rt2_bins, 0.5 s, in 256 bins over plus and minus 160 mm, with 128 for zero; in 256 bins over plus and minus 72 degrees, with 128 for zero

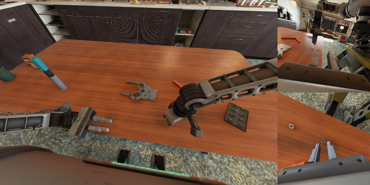R 295 -124 816, 0 0 -100, -57 82 0, 23. L 219 153 880, 0 -100 0, -100 0 0, 24. Base. Head 8 52. Camera 114 10 1248, 61 8 -79, 14 -99 0

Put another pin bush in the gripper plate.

0 128 128 116 128 128 129 201 128 128 128 128 128 128 199 128 128 128 128 128
